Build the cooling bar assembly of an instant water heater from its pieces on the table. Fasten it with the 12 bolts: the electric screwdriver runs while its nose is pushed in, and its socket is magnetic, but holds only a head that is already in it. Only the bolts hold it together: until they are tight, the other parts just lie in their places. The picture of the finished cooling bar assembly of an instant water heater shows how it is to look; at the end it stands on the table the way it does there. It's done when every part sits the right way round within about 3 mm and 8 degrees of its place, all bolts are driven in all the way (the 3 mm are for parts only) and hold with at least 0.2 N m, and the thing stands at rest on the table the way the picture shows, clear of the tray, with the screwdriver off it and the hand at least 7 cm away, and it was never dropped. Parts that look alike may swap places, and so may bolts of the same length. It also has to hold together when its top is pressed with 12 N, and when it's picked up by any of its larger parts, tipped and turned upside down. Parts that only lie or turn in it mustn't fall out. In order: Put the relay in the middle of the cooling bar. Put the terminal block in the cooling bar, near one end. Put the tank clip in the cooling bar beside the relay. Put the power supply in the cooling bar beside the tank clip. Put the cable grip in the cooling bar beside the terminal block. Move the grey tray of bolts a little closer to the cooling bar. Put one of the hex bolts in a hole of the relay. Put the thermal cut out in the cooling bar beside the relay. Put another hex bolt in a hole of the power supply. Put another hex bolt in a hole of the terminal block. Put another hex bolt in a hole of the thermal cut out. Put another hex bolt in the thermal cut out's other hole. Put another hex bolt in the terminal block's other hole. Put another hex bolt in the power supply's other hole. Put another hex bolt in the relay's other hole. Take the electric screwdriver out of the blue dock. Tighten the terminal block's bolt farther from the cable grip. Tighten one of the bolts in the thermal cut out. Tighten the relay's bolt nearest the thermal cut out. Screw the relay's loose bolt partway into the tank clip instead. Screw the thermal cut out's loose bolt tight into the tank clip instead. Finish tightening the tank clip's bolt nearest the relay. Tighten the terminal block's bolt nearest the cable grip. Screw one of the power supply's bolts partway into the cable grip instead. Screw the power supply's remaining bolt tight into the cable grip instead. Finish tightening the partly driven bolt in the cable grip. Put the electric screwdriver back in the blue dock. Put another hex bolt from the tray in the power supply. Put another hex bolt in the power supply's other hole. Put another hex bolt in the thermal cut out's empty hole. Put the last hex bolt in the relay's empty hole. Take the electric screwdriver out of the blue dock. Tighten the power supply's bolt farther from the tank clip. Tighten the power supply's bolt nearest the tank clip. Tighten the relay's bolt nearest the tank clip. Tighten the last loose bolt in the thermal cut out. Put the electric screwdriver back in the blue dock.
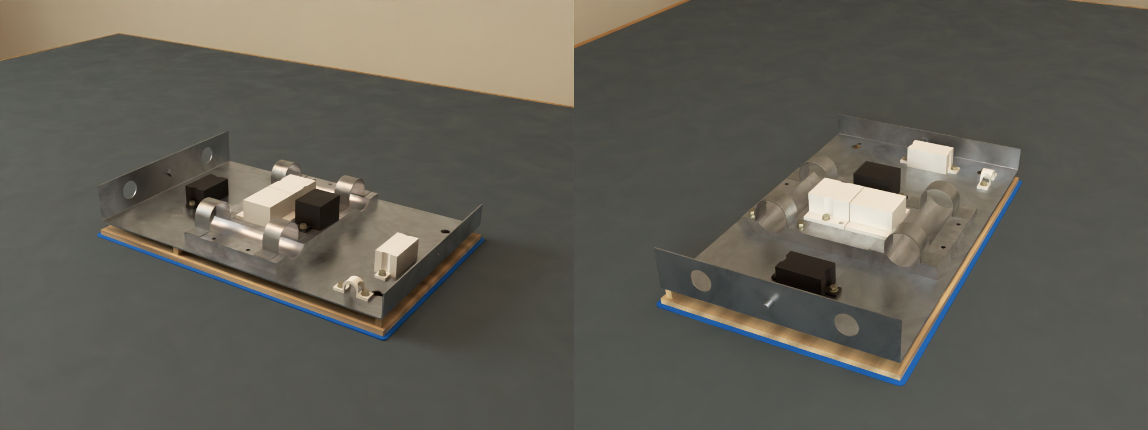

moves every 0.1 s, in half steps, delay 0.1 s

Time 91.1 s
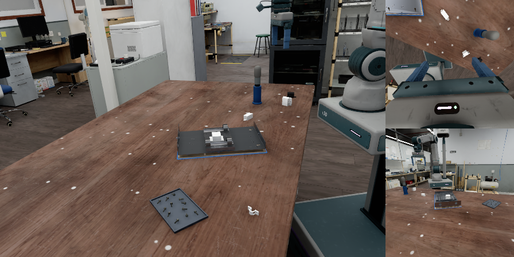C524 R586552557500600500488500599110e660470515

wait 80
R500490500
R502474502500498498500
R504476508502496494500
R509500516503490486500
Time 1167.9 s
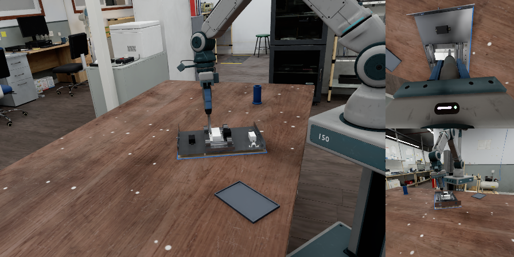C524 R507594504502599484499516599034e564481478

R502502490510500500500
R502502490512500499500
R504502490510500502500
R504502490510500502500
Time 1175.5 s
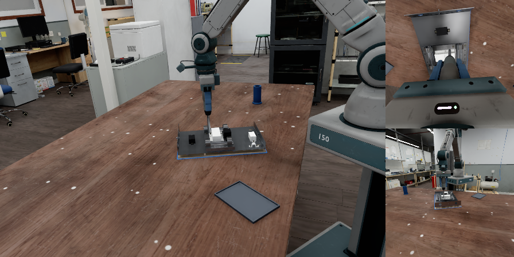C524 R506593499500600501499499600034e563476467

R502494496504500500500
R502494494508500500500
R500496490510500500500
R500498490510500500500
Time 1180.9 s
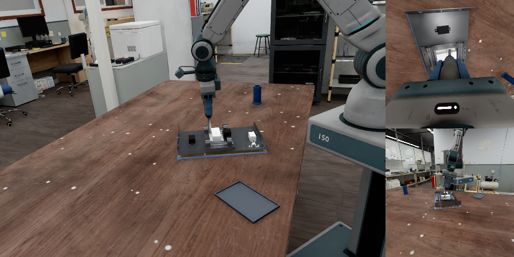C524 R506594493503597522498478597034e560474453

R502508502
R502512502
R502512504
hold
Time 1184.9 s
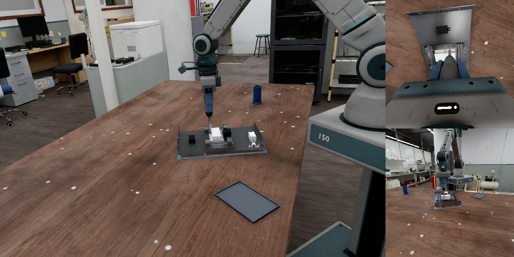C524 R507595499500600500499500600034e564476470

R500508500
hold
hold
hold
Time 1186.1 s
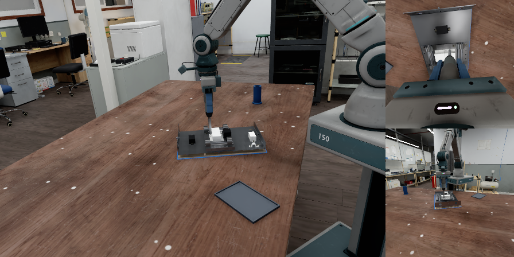C524 R507595499500600500499500600034e564476470

hold
hold
hold
hold
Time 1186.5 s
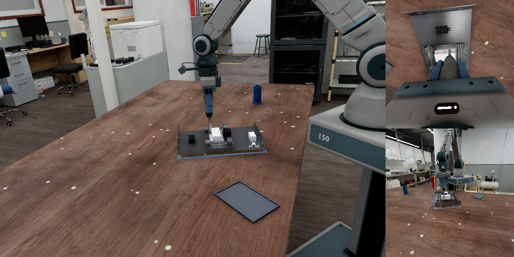C524 R507595499500600500499500600034e564476470

hold
hold
hold
hold
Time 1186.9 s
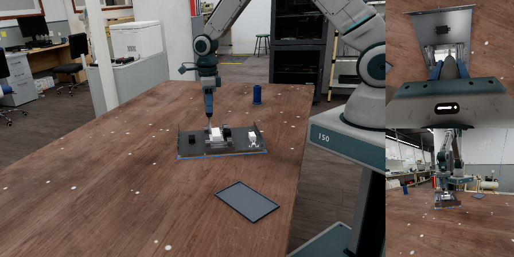C524 R507595499500600500499500600034e564476470

hold
R500508500
hold
hold
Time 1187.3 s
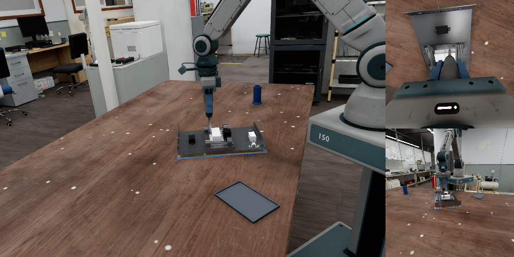C524 R507596499500600500499500600034e564476470

hold
hold
hold
hold
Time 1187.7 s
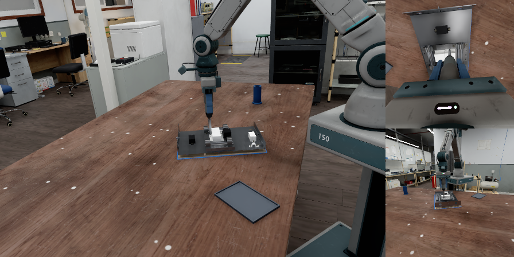C524 R507596499500600500499500600034e564476470

hold
hold
hold
hold
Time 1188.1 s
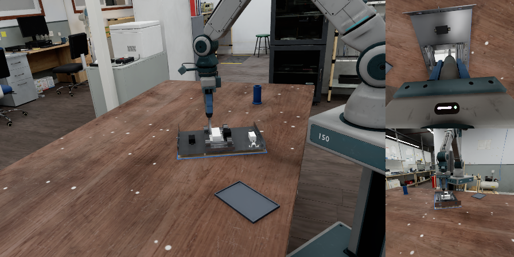C524 R507596499500600500499500600034e564477470

hold
hold
hold
hold
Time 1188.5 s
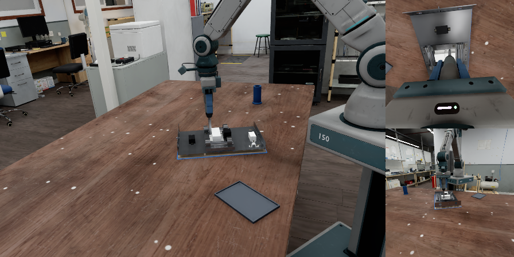C524 R507596499500600500499500600034e563477470

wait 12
R500498500
R500484500
R500470500
R500456500
R510456492
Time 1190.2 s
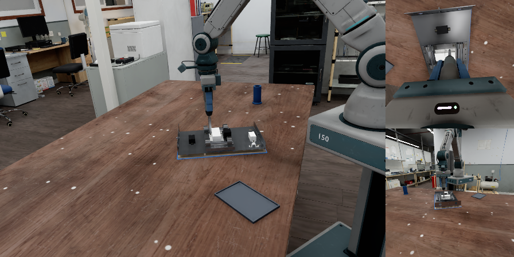C524 R507593499500600500499500600034e565475469

R525464481
R543478468
R558490457
R558498457
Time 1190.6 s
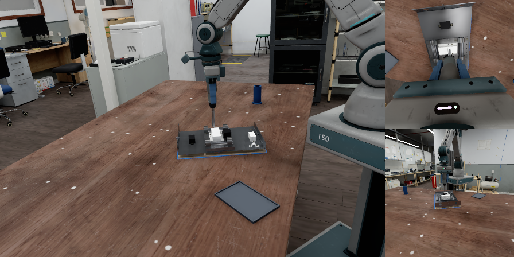C524 R512586496500600500499500600034e571469465

R546502466
R527506479
R510512492
R500510498
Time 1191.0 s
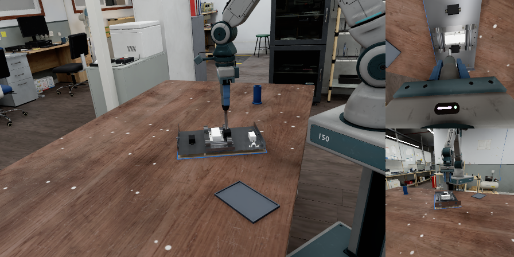C524 R522586488500600500499500600034e577465461

hold
hold
hold
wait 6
R504500498502500502500
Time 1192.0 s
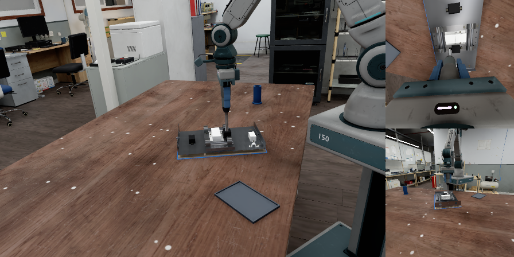C524 R522588488500600500499500600034e576465461

R508502498502500504500
R510502498500500506500
R510502500500500506500
R508504500502500506500
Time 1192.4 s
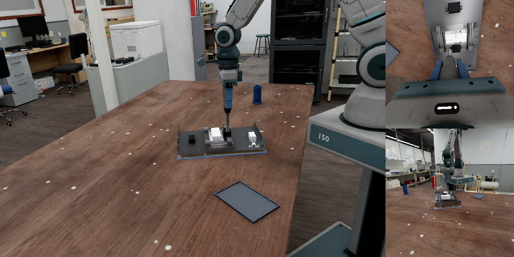C524 R523588488497600500499500600034e577465461

R506506498
R506508500500500504500
R506508500
R504508502500500502500
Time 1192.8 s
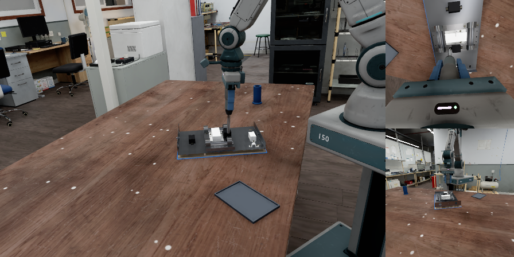C524 R525590488494600501499499600034e579464461

R500510500
R498510502
R498510502
R498508502
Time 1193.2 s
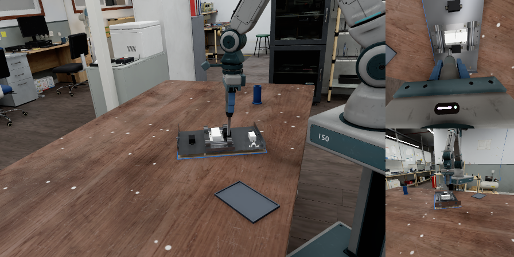C524 R525592488494600501499499600034e577465462

R500508500
R500508500
R500508500
R500510500
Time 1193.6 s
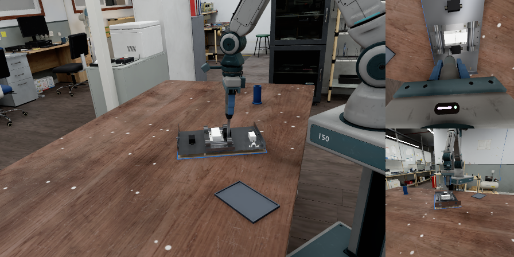C524 R525594488494600501499499600034e576466462

R500506500
hold
hold
R498504500
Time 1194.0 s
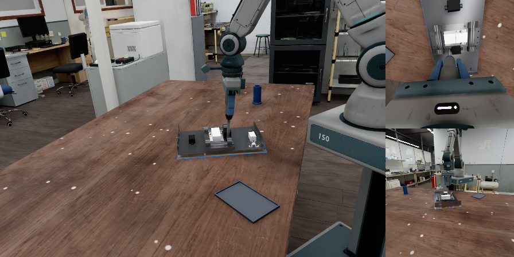C524 R524595488493600501499499600034e576466463

R496500500500500496500
R492498502500500492500
R492498502498500490500
R492498502498500492500
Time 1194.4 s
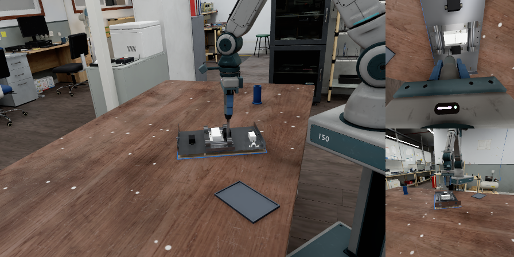C524 R523594488498600501499499600034e574467463

hold
hold
hold
hold
hold
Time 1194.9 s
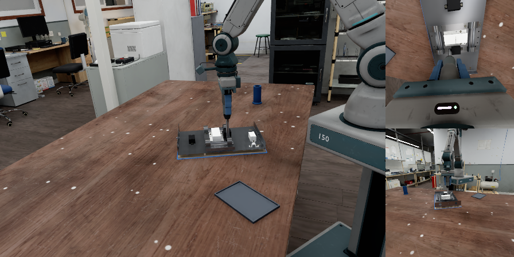C524 R523594489500600500499500600034e573468463

hold
R500500500
R500504500
R500506500
R500508500
R500508500
R500508500
hold
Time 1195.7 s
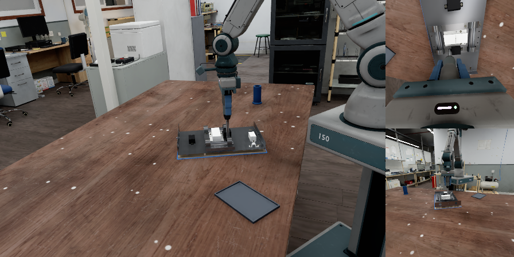C524 R523595489500600500499500600034e572468463

hold
hold
hold
hold
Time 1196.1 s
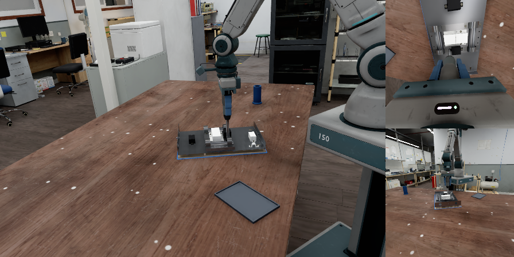C524 R523595489500600500499500600034e572468463

hold
R500506500
hold
R500508500
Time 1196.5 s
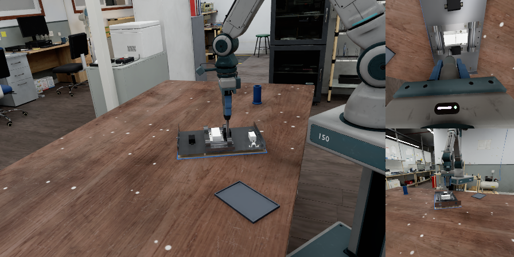C524 R523595489500600500499500600034e572468463

hold
hold
hold
hold
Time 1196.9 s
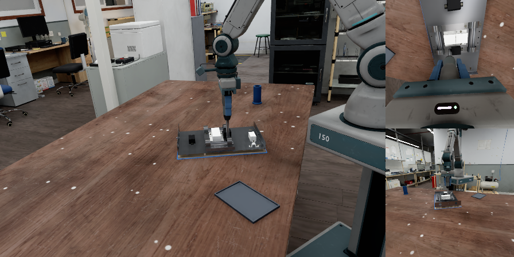C524 R523595489500600500499500600034e572468463

hold
hold
hold
hold
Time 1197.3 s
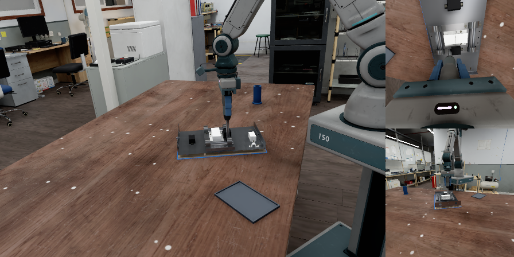C524 R523595489500600500499500600034e572468463

hold
hold
hold
R500506500
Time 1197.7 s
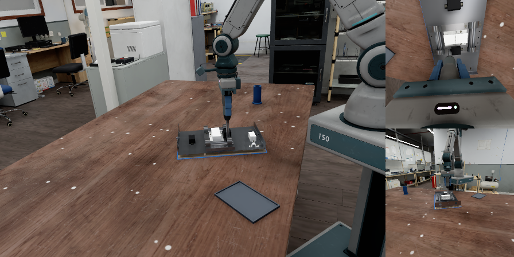C524 R523595489500600500499500600034e572468463

hold
R500508500
hold
hold
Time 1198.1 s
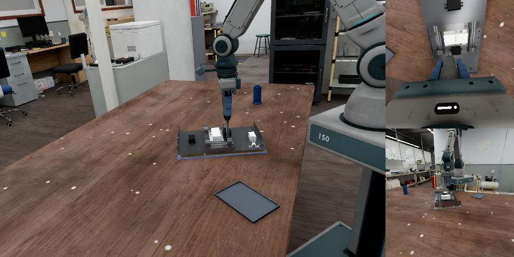C524 R523595489500600500499500600034e572469463

hold
hold
hold
R500508500
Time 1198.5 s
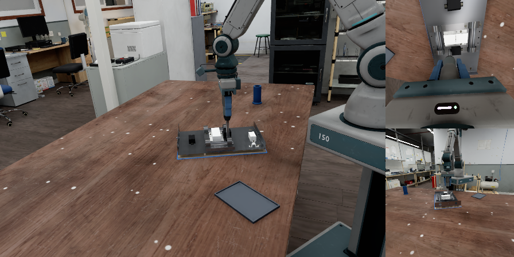C524 R523596489500600500499500600034e572469463

hold
hold
hold
hold
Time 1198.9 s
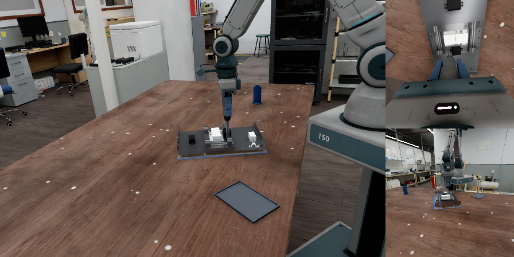C524 R523596489500600500499500600034e572469463

hold
hold
R500508498
hold
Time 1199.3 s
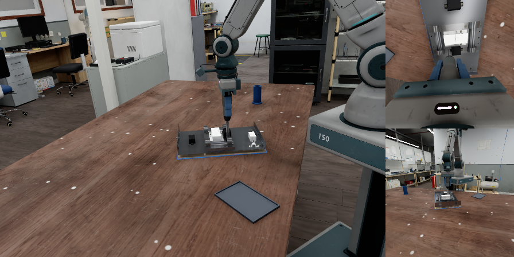C524 R523596489500600500499500600034e572469463

R500506500500500500500
hold
R500506500
hold
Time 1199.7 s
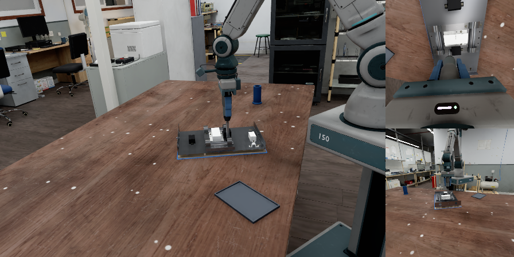C524 R523596489500600500499500600034e572469463

hold
hold
hold
hold
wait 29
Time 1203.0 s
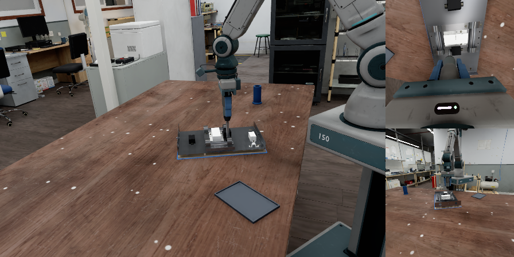C524 R523596489500600500499500600034e571469463

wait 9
R500500500
R500488498
R500478498
R500470498
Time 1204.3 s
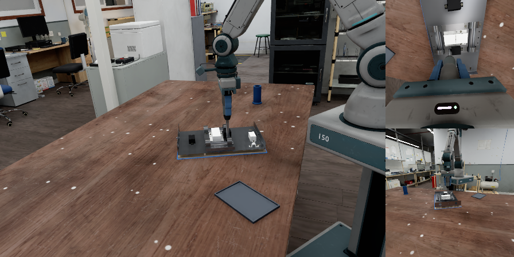C524 R523594489500600500499500600034e572468463

R502470500
R502478500
R502476502
R502466508
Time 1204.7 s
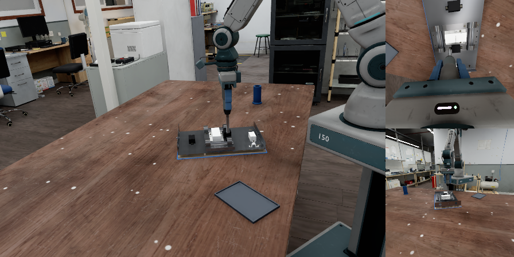C524 R523589488500600500499500600034e575466461

R514464531
R529472561
R538482586
R543486598
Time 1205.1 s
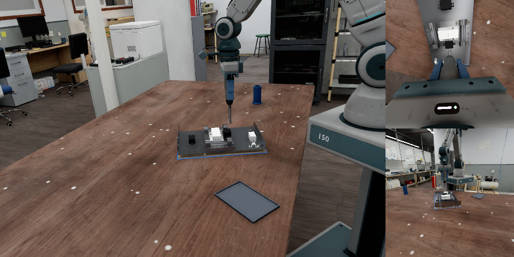C524 R527583497500600500499500600034e580464462

R545488600
R547488600
R549488600
R551488600
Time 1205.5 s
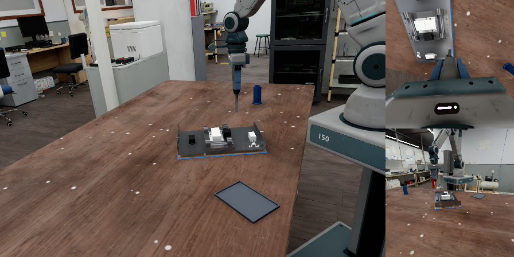C524 R536580519500600500499500600034e583465470

R549490600
R545490602e516520551
R545490600
R545490598
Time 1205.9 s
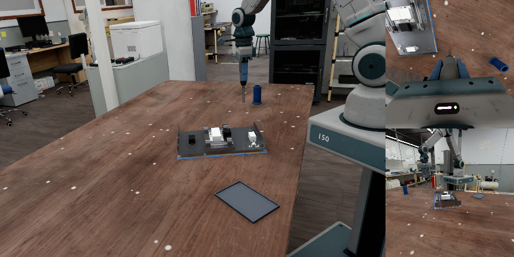C524 R546578540500600500499500600034e586468480

R543492598
R543492598
R543490600
R545486598
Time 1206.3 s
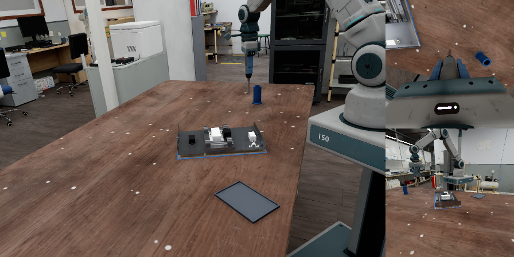C524 R555577561500600499499501600034e589475491

R545486598
R547486600
R547488598
R545490594
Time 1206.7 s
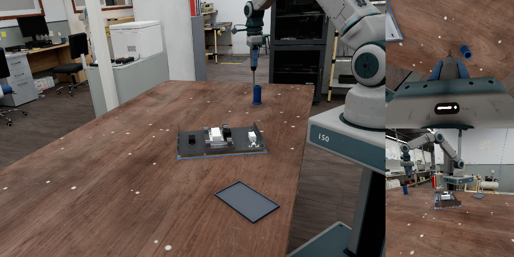C524 R565574583500600499499501600034e592484503

R538494578
R527500559
R516506537
R509512518
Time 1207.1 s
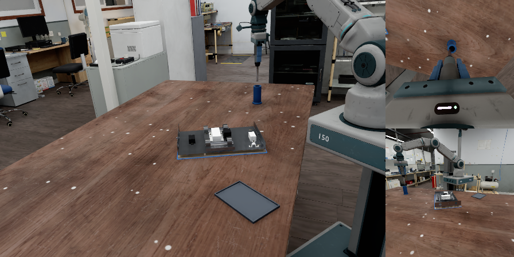C524 R572574598500600500499500600034e594496514

R502512506
hold
hold
hold
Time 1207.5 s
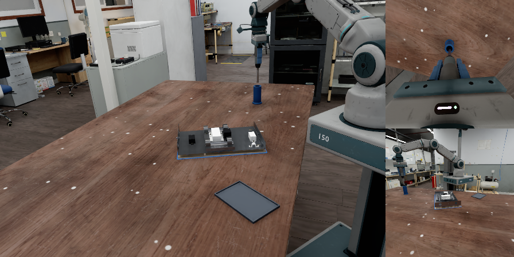C524 R573576599500600500499500600034e595499516

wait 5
R500512500
R500528500
R500540500
R500540500
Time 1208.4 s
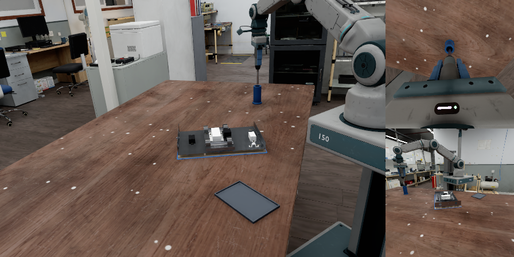C524 R573579599500600500499500600034e594500516

R502552498
R502564498
R502562498
R500550500
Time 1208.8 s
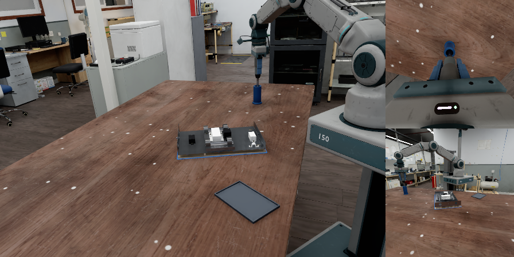C524 R573590599500600500499500600034e594504518

R498534502
R498524502
R500516498
R500512498
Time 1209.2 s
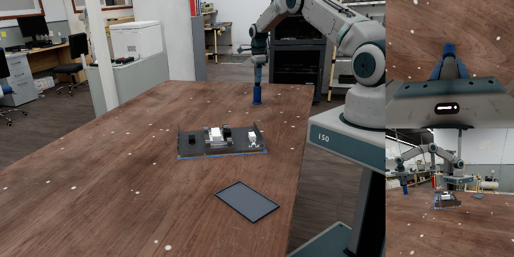C524 R573599599500600500499500600034e593508520

hold
R502502500
hold
hold
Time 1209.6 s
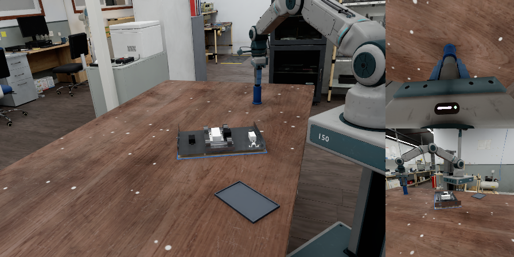C524 R572601599500600500499500600034e593508520

hold
hold
R502502502500500500522
hold
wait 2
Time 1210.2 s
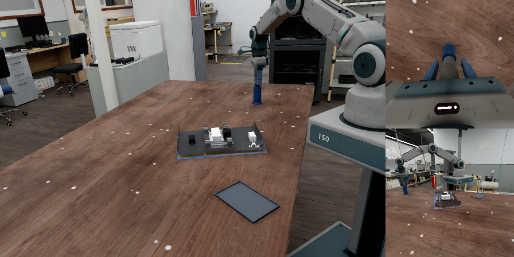C524 R573601599500600500499500600056e593509521

R498490498
R498472498
R498454498
R502444500
